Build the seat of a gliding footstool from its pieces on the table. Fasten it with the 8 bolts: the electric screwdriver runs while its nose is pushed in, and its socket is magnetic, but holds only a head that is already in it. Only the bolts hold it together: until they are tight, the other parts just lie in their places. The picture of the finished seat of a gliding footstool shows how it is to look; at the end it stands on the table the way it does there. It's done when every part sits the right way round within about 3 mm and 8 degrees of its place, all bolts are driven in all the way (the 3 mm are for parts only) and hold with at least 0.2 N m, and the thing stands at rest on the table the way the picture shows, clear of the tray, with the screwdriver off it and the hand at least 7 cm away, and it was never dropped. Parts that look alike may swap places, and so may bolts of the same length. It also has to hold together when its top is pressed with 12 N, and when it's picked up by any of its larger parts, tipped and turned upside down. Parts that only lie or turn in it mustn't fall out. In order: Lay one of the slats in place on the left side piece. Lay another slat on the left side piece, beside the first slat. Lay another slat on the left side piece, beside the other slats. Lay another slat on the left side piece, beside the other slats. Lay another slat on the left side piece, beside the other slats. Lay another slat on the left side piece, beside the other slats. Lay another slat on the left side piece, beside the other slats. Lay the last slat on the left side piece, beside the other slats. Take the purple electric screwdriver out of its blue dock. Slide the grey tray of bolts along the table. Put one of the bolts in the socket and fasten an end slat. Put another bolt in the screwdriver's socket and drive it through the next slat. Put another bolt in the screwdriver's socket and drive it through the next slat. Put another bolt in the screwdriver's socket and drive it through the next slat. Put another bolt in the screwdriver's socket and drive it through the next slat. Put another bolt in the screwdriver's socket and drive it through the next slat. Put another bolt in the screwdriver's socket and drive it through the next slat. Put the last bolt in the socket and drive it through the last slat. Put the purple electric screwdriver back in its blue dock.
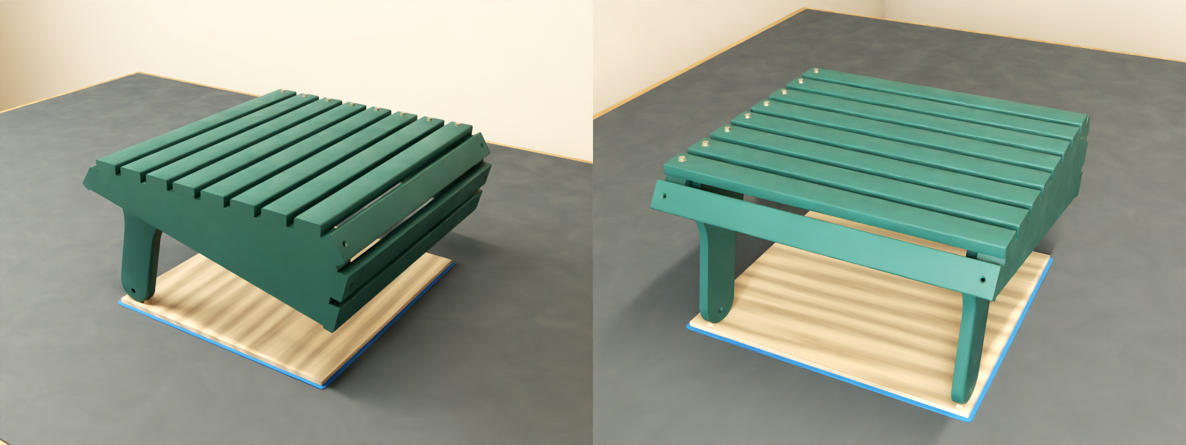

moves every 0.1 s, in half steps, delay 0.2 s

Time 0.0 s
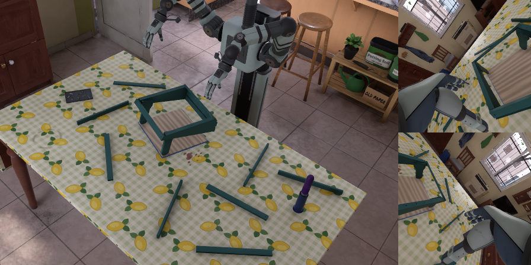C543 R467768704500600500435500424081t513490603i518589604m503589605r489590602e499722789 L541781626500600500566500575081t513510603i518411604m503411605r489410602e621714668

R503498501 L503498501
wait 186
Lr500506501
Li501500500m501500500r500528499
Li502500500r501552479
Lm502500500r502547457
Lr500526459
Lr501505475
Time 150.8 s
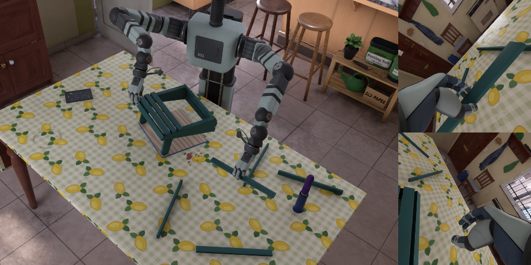C543 R455790611501600501464501407024t513521605i519558605m505558605r492533555e427723686 L569811527499600500553501585021t513480604i520446605m505446605r492464547e611733606

L498442501
L501454502
L499472503
L499486503
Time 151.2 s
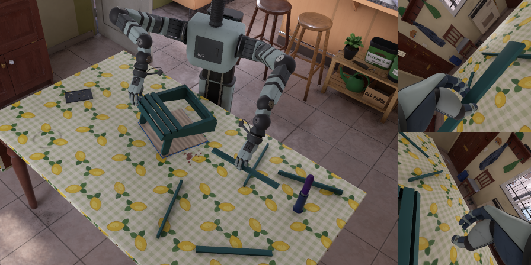C543 R455789611501600501464501407024t513521605i519558605m505558605r492533555e427723686 L569796527499600500553500585021t513479604i520446605m505446605r492464547e612726608

hold
hold
hold
hold
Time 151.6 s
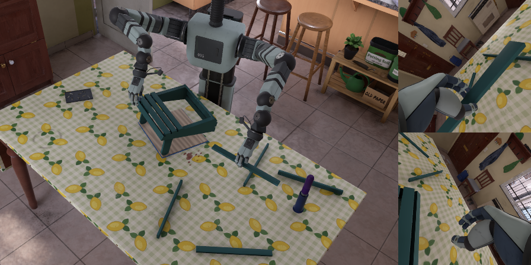C543 R455790611501600501464501407024t513521605i519558605m505558605r492533555e427723686 L569793527500600500553500585021t513479604i520446605m505446605r492464547e611724609

B500501499
B499503494
Lm500511495 B498508485
B496513475
B495519465
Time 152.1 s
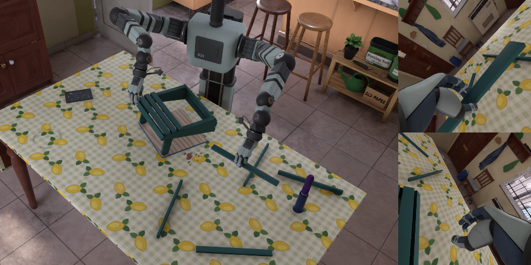C543 R454790612501600501463501407024t513521605i519558605m505558605r492533555e427723687 L567793526500600500554500584021t513479604i520446605m505446605r492464547e611724608

B494524457
L504498503 B493529448
B492532441
B492536434
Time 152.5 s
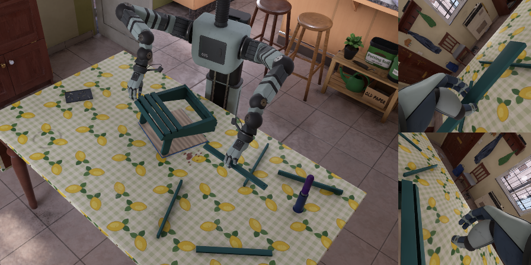C543 R453790621501600501453501412024t513521605i519558605m505558605r492533555e433723697 L556793524500600500563500578021t513479604i521446605m506446605r492464547e609724602

B491539428
B491542423
B491544419
B491545417
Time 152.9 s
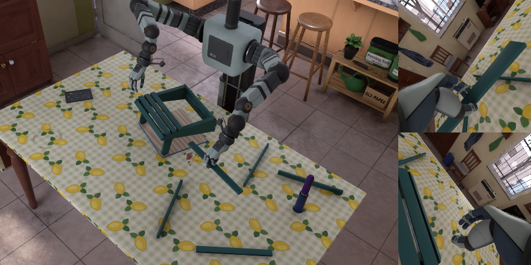C543 R452790639501600501437501422024t513521605i519558605m505558605r492533555e448723716 L535793523500600500577500564021t513479604i521446605m506446605r492464547e602724589

B490546416
B490546416
B490545416
B491544418
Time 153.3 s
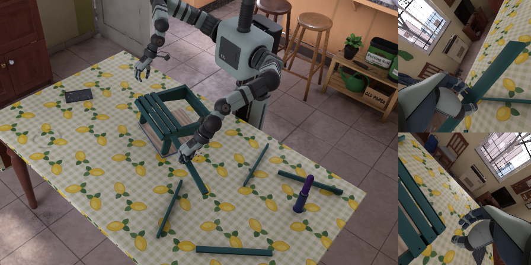C543 R457790659501600501420501440024t513521605i519558605m505558605r492533555e471723736 L509793527500600500590500543021t513479604i521446605m506446605r492464547e591724576

B491542422
Lt503477492 B491540427
B491537432
B492534438
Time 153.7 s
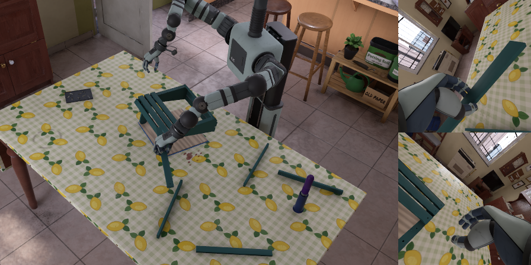C543 R466789678501600500408501460024t513521605i519558605m505558605r492533555e497723749 L486793537500600500598500521020t513479604i521446605m506446605r492464547e576724565

Lt503477492i497511496 B493529446
B494525454
B495520463
B496515471
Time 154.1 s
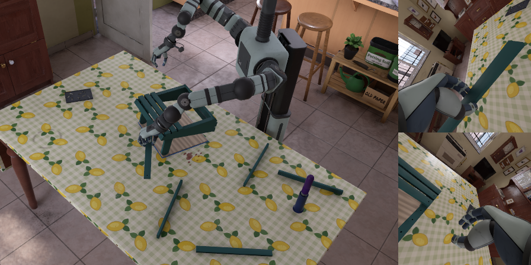C543 R475789690501600500403501477024t513521605i519558605m505558605r492533555e520723755 L471793548500600500600500504020t513479604i520446605m506446605r492464547e564724560

B497510481
hold
hold
hold
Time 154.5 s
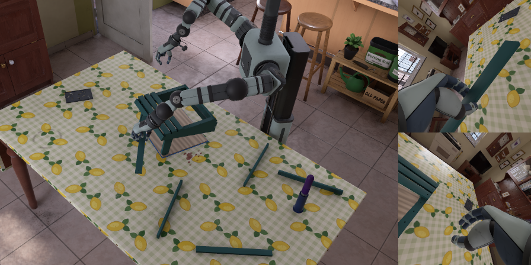C543 R480790694501600500401501484024t513521605i519558605m505558605r492533555e531723756 L464793553500600500600500496020t514479604i519446605m505446605r492464547e557724558

Lt501477492
hold
hold
hold
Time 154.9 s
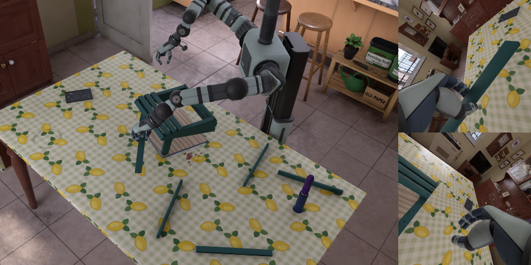C543 R480790695501600500401501484024t513521605i519558605m505558605r492533555e531723756 L464793554500600500600500497020t514479604i519446605m505446605r492464547e557724558

hold
hold
hold
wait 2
Lt501477492
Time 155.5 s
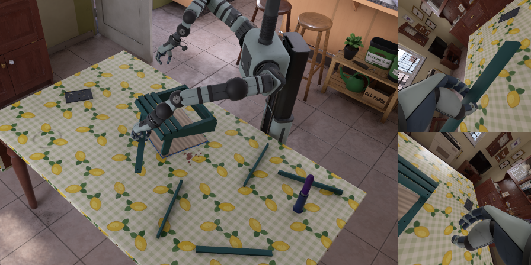C543 R480790695501600500401501484024t513521605i519558605m505558605r492533555e531723756 L465793553500600500600500497020t513479604i519446605m505446605r492464547e557724558

hold
hold
Li500511497
hold
hold
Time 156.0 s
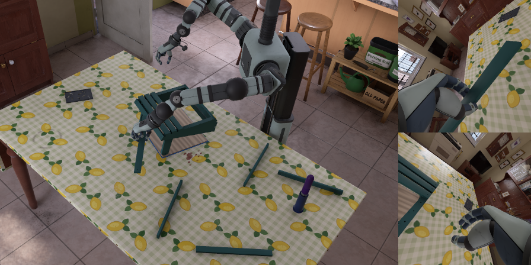C543 R480790695501600500401501484024t513521605i519558605m505558605r492533555e531723756 L465793553500600500600500497020t513479604i519446605m505446605r492464547e557724558

hold
hold
hold
hold
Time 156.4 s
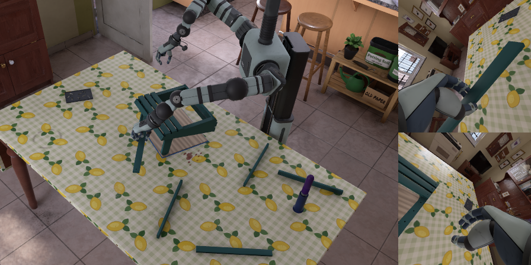C543 R480790695501600500401501484024t513521605i519558605m505558605r492533555e531723756 L465793553500600500600500497020t513479604i520446605m506446605r492464547e557724558

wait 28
L505498504t502479494
L509498518498506501500t502481494i498510497m499510496
L516500530496512502500i498509497m499509496
L517500536493518504500t502482494
L517502536491524505500t501482495
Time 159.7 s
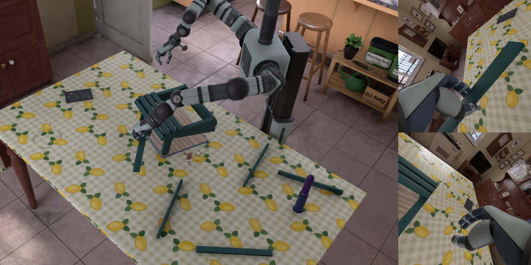C543 R480790694501600500401501484024t513521605i519558605m505558605r492533555e531723756 L465793556500600500600500494021t513479604i520446605m505446605r492464547e558724558

L517502536489530506500t501483495
L520502537489534506500i499508498m500508497
L523502538488536504500
L524502540488536504500
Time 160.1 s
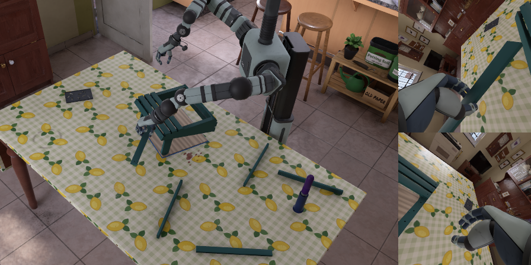C543 R480789695501600500401501484024t513521605i519558605m505558605r492533555e531723756 L469794563495600493597503475021t513479604i519446605m505446605r492464547e561722556

L523502542488536502500t501484496
L524502544486536503500
L523500547486536503500
L525502546487536500500
